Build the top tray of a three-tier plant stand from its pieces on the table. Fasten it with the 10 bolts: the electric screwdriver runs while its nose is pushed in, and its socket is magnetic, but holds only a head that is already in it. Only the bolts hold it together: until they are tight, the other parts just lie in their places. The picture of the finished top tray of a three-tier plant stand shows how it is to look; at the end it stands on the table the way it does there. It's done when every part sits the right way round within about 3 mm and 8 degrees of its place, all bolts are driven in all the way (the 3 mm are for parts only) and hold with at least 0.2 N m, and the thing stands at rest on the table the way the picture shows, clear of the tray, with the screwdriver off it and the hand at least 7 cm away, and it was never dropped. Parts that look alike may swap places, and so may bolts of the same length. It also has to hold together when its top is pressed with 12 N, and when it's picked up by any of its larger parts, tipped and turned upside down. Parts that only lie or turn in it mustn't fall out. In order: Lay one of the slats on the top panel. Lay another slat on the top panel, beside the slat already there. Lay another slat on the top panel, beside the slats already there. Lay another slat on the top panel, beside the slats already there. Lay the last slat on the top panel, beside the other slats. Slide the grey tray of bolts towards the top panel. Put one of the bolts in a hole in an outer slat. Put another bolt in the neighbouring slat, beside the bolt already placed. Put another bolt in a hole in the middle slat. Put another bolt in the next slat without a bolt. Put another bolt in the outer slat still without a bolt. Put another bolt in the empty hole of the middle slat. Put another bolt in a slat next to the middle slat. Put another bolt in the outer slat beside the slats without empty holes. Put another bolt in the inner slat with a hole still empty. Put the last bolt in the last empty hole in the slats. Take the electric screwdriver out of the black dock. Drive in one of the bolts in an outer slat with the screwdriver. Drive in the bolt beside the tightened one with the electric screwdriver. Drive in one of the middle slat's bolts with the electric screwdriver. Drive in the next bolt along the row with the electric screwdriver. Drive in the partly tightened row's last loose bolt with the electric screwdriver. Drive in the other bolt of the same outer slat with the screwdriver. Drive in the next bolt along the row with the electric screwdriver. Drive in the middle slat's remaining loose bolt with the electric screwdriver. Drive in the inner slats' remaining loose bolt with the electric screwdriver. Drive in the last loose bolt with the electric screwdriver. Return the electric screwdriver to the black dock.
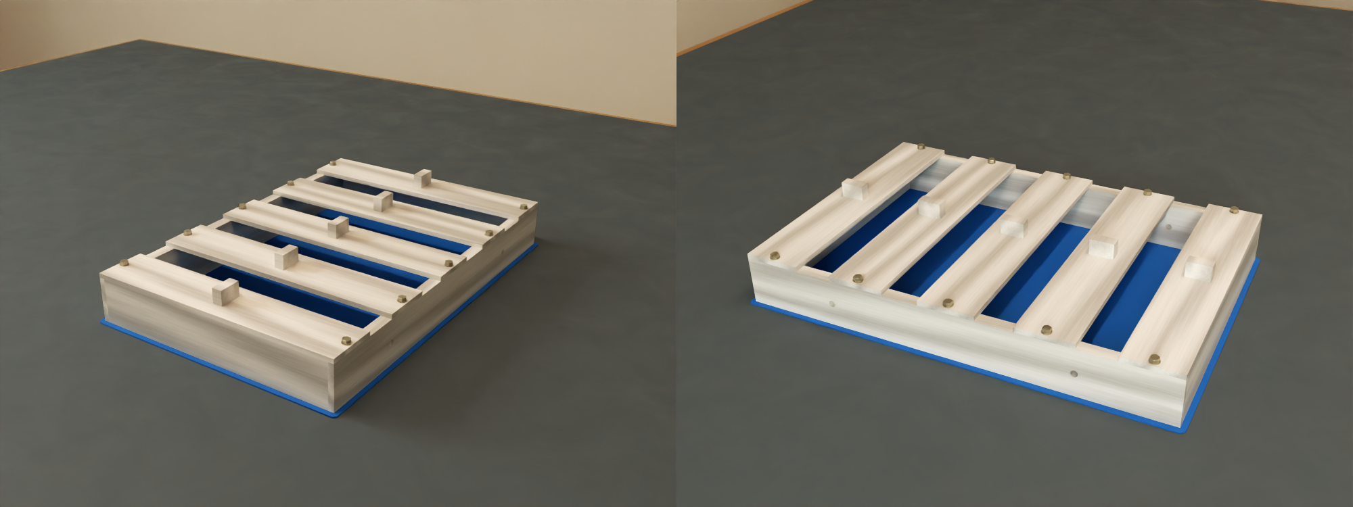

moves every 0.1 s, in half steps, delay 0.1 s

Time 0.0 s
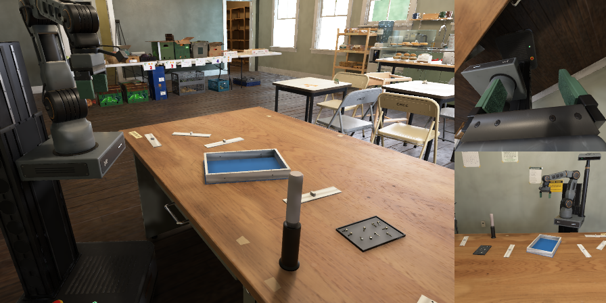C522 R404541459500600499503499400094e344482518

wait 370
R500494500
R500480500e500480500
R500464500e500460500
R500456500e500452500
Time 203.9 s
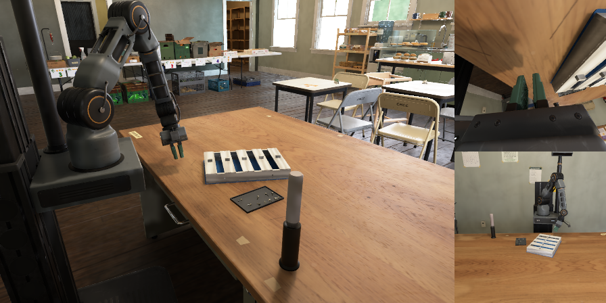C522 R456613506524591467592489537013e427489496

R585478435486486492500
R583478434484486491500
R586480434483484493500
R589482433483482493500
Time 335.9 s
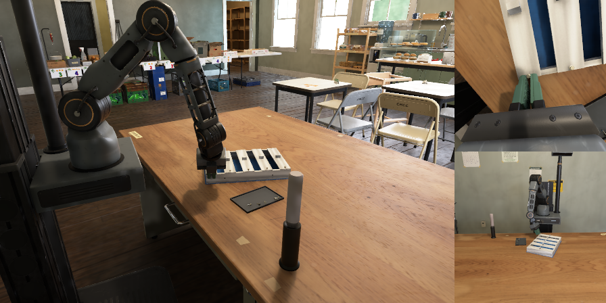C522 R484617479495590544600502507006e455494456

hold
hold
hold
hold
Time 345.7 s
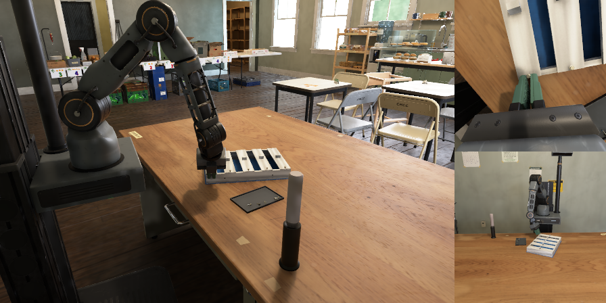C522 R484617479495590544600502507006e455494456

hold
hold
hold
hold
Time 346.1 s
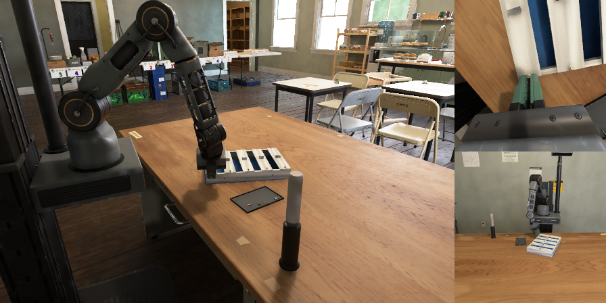C522 R484617479495590544600502507006e455494456

hold
hold
hold
hold
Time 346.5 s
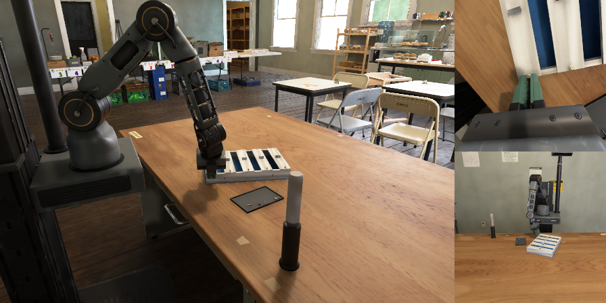C522 R484617479495590544600502507006e455494456

hold
hold
hold
hold
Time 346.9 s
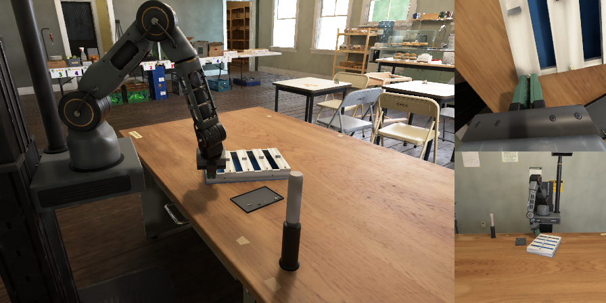C522 R484617479495590544600502507006e455494456

hold
hold
hold
hold
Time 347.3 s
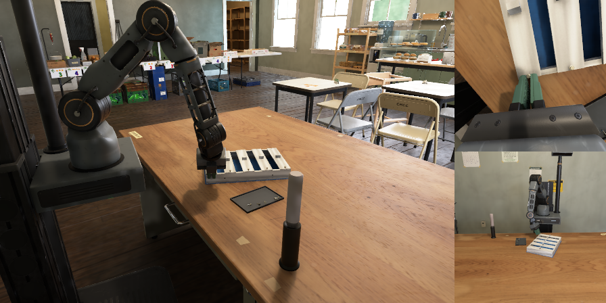C522 R484617479495590544600502507006e455494456

hold
R500502500
R500504500500500500514
R500504500500500500507
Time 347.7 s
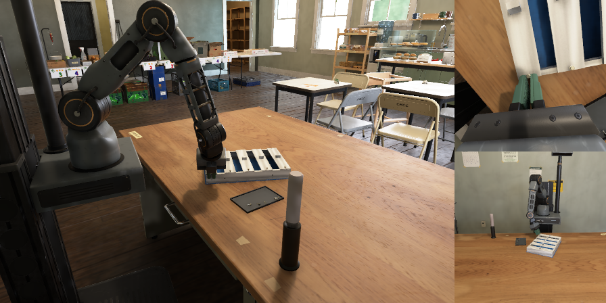C522 R484618479495590544600502507006e456494456

hold
hold
hold
hold
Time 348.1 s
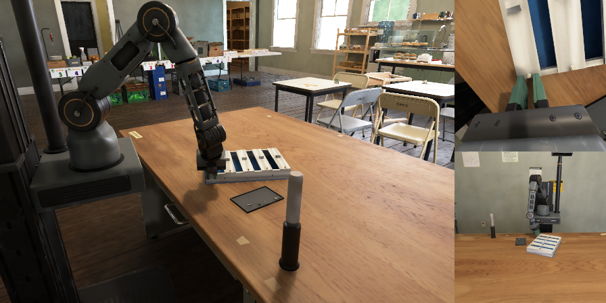C522 R484618479495590544600502507013e456494456

R501494498499502502500
R501482494496504502500
R503472490493508505500
R507472483487514511500
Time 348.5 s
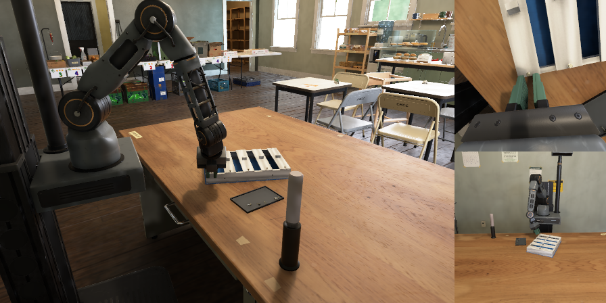C522 R484614478495591541600504503013e453491455

R513478477482518515500
R521482471478522518500
R524486470478524519500
R527488469475528520500
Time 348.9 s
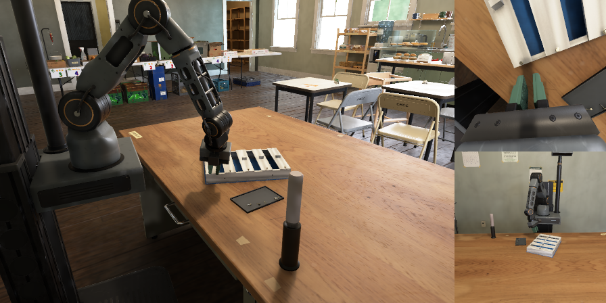C522 R488610473490595531598514489013e451490455

R525490468471530523500
R527490465469532526500
R528494463468534528500
R531498462464538530500
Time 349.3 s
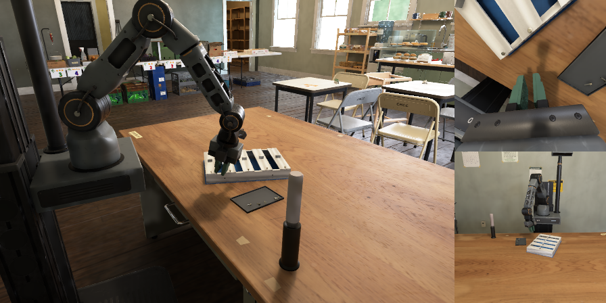C522 R494608465476596512587527459013e455493456

R532502463462540531500
R533504461460540530500
R533504459460540530500
R532506460462542531500
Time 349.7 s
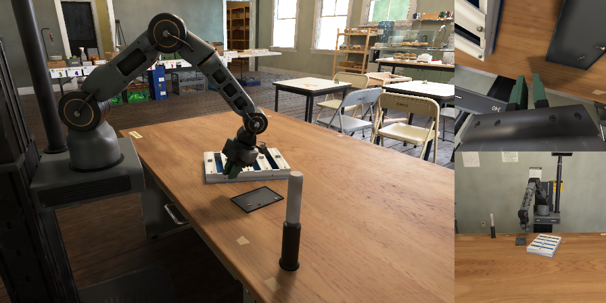C522 R500608458458591497567529431013e462501456

R531508462462540531500
R533512461462540531500
R533516461463540529500
R533522466464538530500
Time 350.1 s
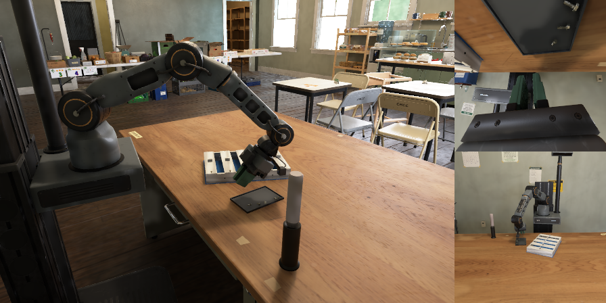C522 R508610449436576490535517408013e472518454

R529528473469534526500
R521534484478524519500
R508534493486514513500
R501530498
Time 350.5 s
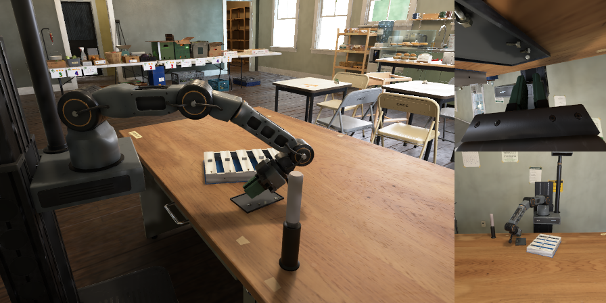C522 R513616444421561491512502401013e478543450

R498522499499502502500
hold
hold
hold
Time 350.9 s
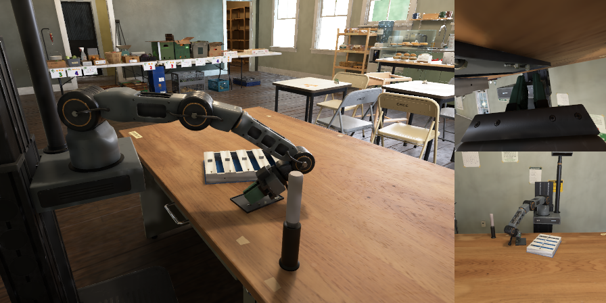C522 R513620444420560492510500401013e478551450

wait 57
R500502500
R500506500498498499500
R499510497500496500500
R498512499500494500500
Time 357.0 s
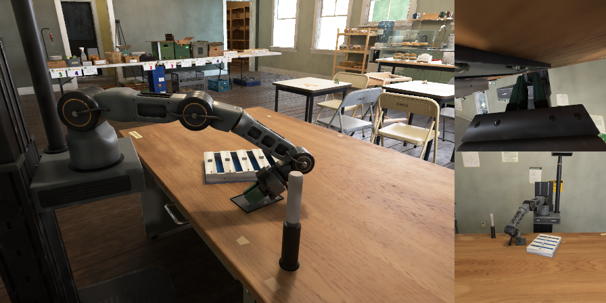C522 R513621444421560491512500401013e478552450

R498512499500494500500
R499508502
R500506500501498498500
hold
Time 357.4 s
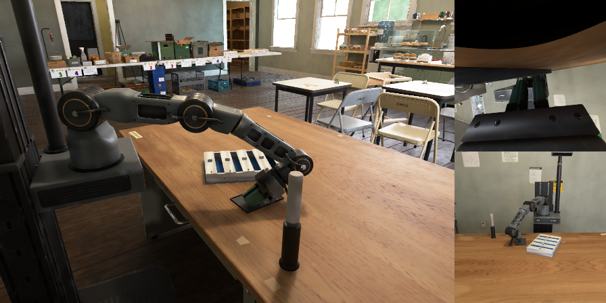C522 R513623444421560488515500401013e478553451

R500502500500500500487
hold
hold
hold
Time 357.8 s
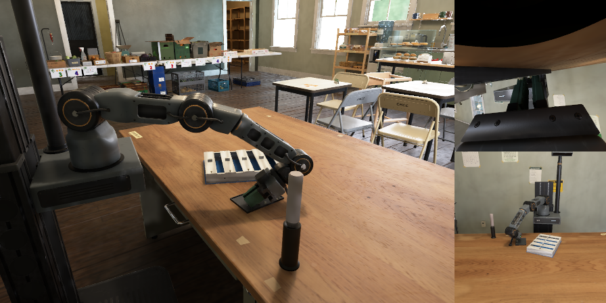C522 R513623443421560488515500401007e478553451

hold
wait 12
R500500500
R500484504498502496500
R500462512495506493500
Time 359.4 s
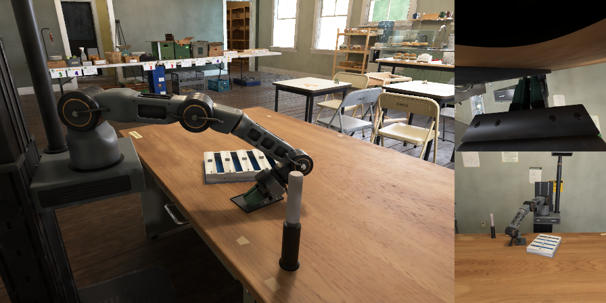C522 R513622444421561488514499401006e478551451

R501450539488518484500
R502452570481528478500
R501456592476534470500
R499464603475538467500
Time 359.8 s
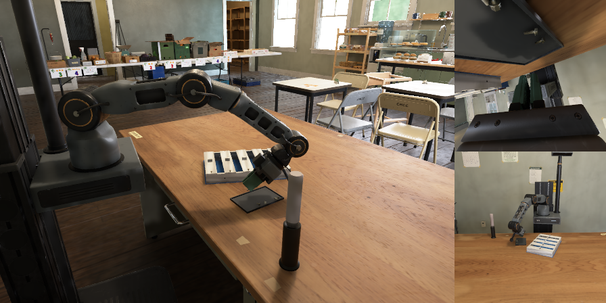C522 R513613454428569492499488401006e477537454

R499472607472542464500
R499480607471544463500
R498486605472544461500
R498492600472544461500
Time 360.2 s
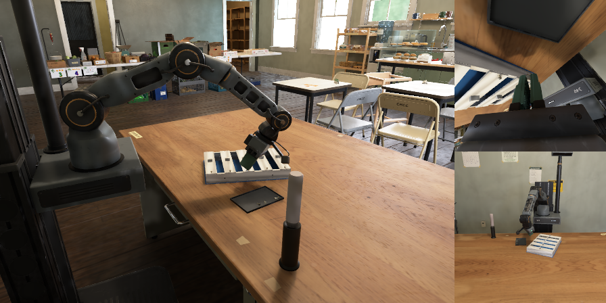C522 R512607480451587495459472413006e469516468

R500492597471544463500
R501492595471544463500
R502494591472542464500
R499498587472540464500
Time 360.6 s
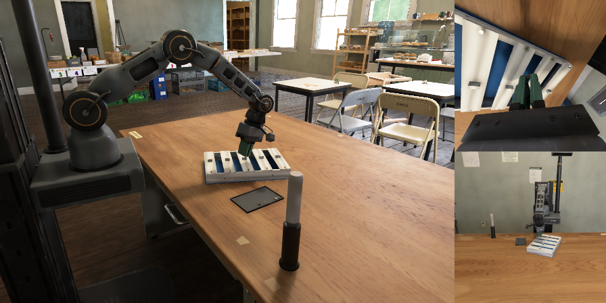C522 R513606499472595488429471435006e463510477

R498498589474540465500
R496498592474540465500
R496502592473538466500
R496506597473538466500
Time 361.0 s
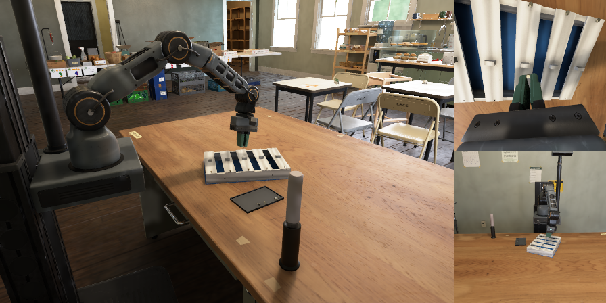C522 R512605518492596474408482465006e458511489

R496518592477536468500
R496530580479532472500
R497536554486522480500
R499538527493512489500
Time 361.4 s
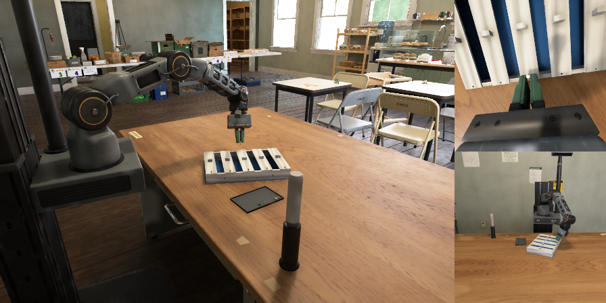C522 R511611538504591458400501492006e454530505

R503530506498506496500
R503520499
R501510498
hold
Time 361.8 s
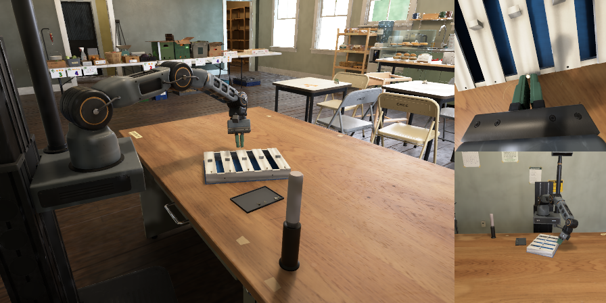C522 R511615539504590457400502495006e454535506

R500500500
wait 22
R500502500
R501504503
R501506503
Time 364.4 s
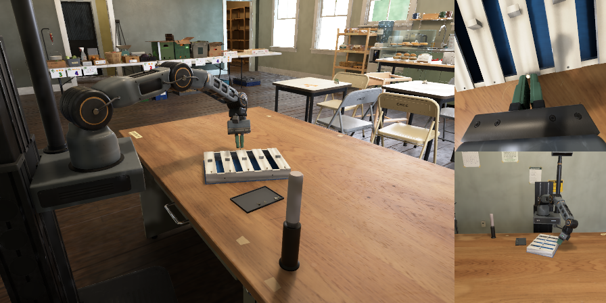C522 R511616539504590457400502494006e455536506

R502504501
R502504501
hold
R502502501
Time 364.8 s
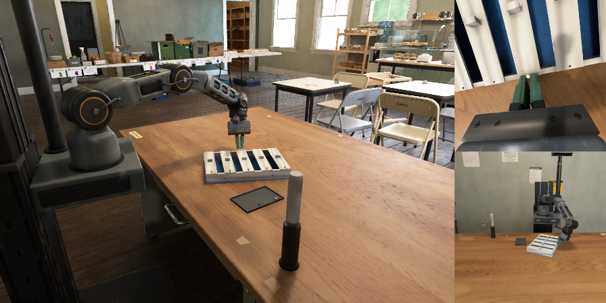C522 R512617539504590457400502494006e455537507

R501502503
R500502500
hold
hold
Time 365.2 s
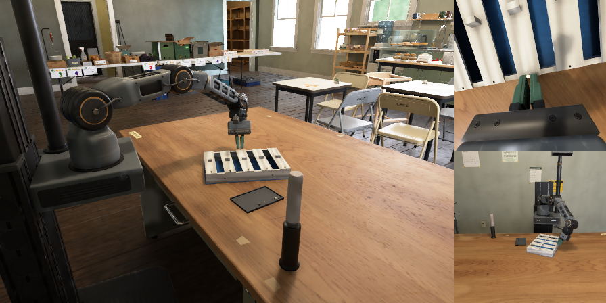C522 R512617539505590456400502494006e455538507

hold
R501502498
hold
R500502500
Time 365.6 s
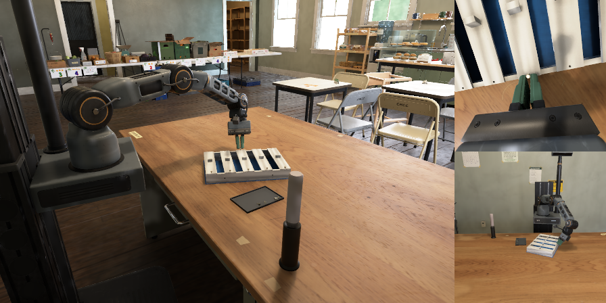C522 R512617539504590457400502494006e455537507

hold
hold
R500500500
hold
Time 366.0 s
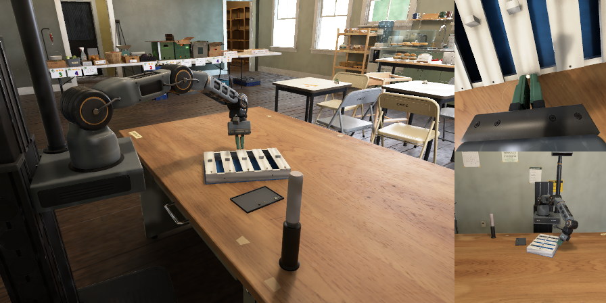C522 R512617539504590457400502494006e455538507

hold
hold
hold
hold
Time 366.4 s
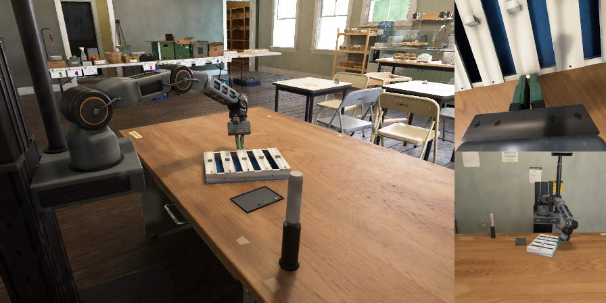C522 R512617539504590457400502494006e455538507

hold
hold
hold
hold
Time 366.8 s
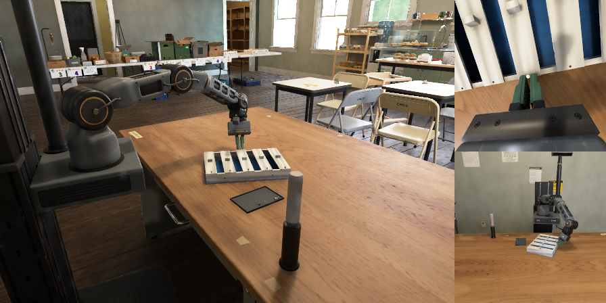C522 R512617539504590457400502494006e455538507

hold
hold
hold
hold
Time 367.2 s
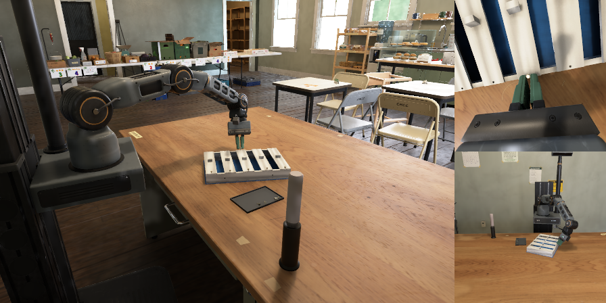C522 R512617539504590457400502494006e455538507

hold
hold
hold
hold
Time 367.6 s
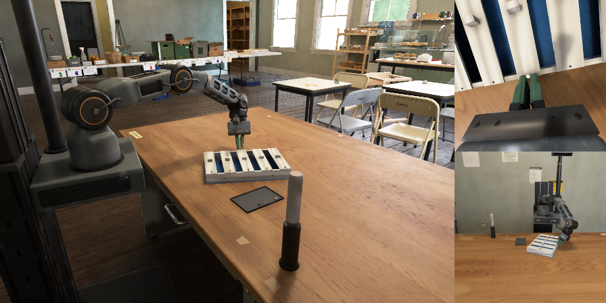C522 R512617539504590457400502494006e455538507

hold
hold
hold
hold
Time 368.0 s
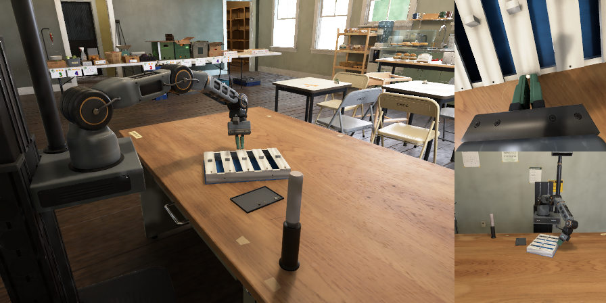C522 R512617539504590457400502494006e455538507

hold
hold
hold
hold
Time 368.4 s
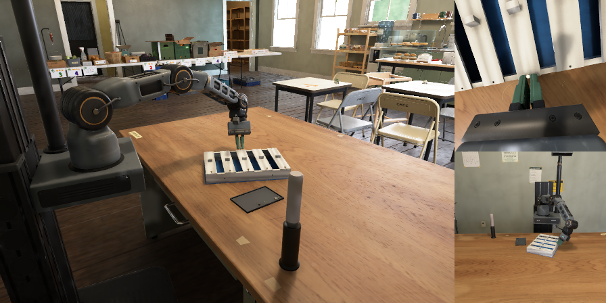C522 R512617539504590457400502494006e455538507

hold
hold
hold
hold
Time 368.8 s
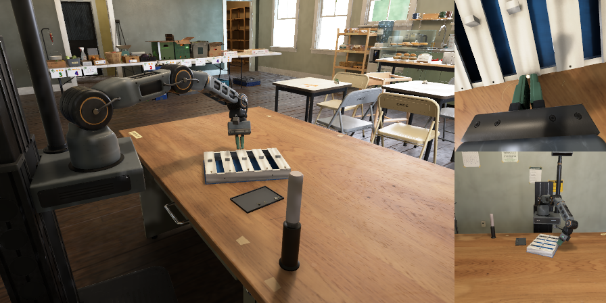C522 R512617539504590457400502494006e455538507

hold
hold
hold
hold
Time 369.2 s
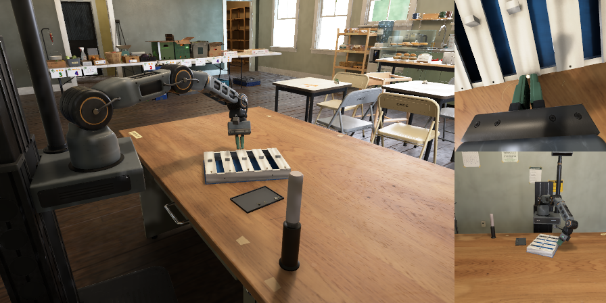C522 R512617539504590457400502494006e455538507

hold
hold
hold
hold
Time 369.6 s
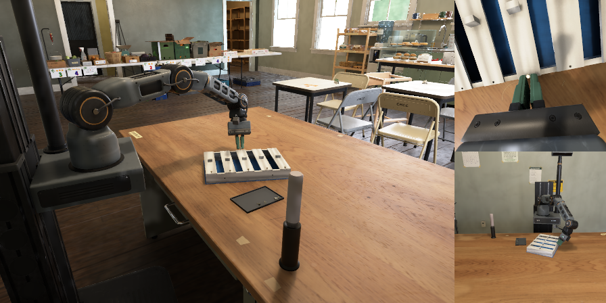C522 R512617539504590457400502494006e455538507

hold
hold
hold
hold
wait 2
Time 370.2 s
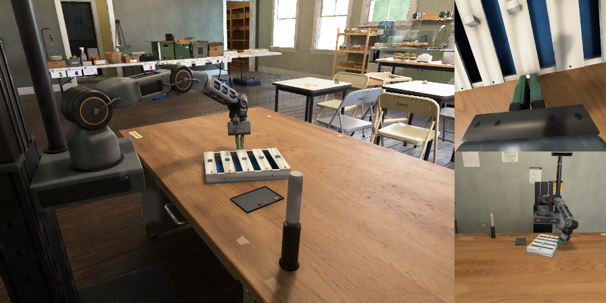C522 R512617539504590457400502494006e455538507

hold
hold
hold
hold
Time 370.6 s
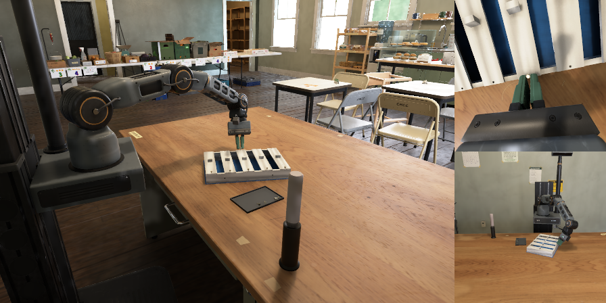C522 R512617539504590457400502494006e455538507

hold
hold
hold
hold
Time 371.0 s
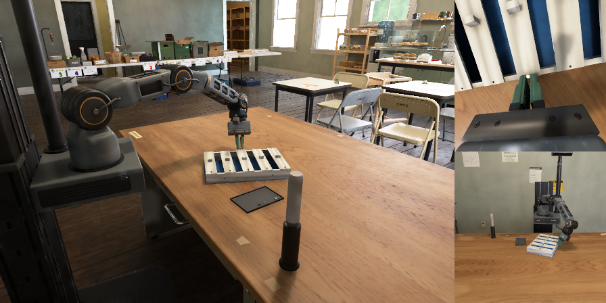C522 R512617539504590457400502494006e455538507

hold
hold
R498502499
R498504499
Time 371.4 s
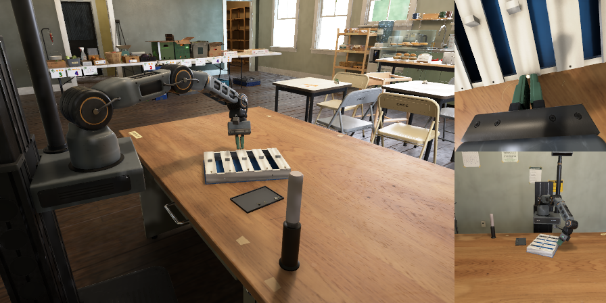C522 R512617539504590457400502494006e455538507

R500504500
R500506500500500500514
R501504498500500500507
hold
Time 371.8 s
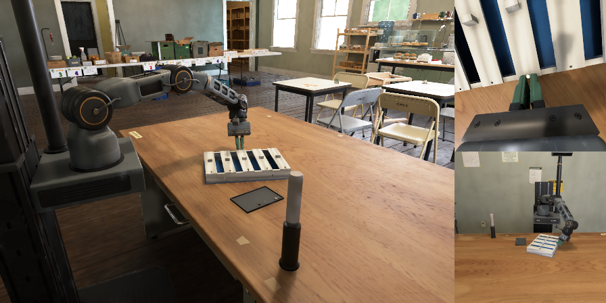C522 R512618539504590457400502494006e455538507

R500500500
hold
hold
R500494500
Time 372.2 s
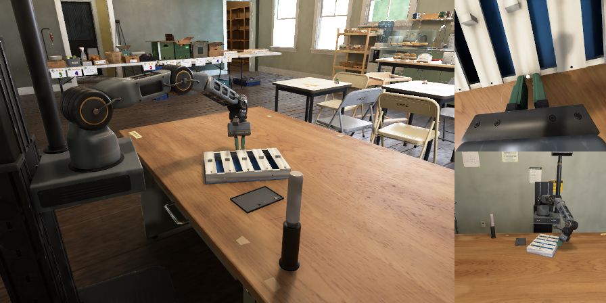C522 R512618539504590457400502494013e455538507

R499478502502498501500
R501462494508496502500
R509456464518496505500
R515460433527494509500
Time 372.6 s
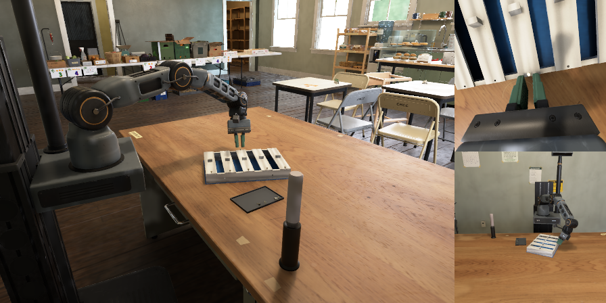C522 R512614539504591459400502493013e455533506

R517466413534492510500
R516476410535490511500
R518486411538490510500
R516496410540490511500
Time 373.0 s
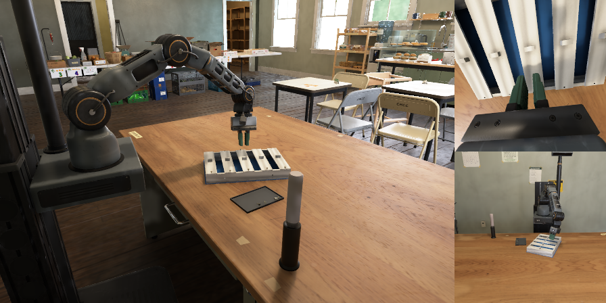C522 R515607522500598481401497487013e457512491

R516498410539488513500
R515500412539488513500
R514500414540488511500
R513502413541488512500
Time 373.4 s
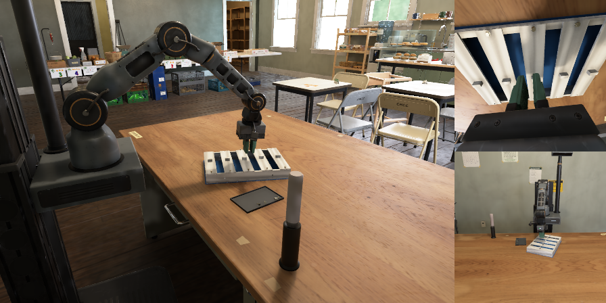C522 R519606503492599510403494477013e460505474

R513504411541488512500
R514506409541488512500
R512504410541488512500
R512506410541488512500
